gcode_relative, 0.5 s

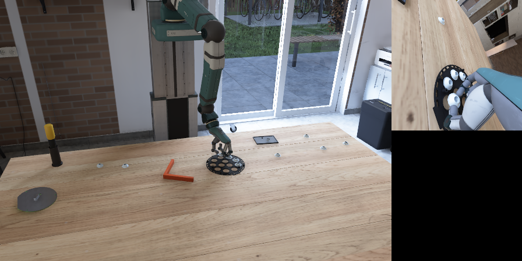R 431 129 16, 17 -20 -97, 79 62 1, 13, tips 17 27 107, 17 67 107, 7 45 63. Base. Camera 1682 -269 803, -87 20 -45, 22 97 -1

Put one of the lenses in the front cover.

G91 G1 X-1.7 Y-0.1 Z-8.0 A0.0 B0.0 C0.0 S0.0
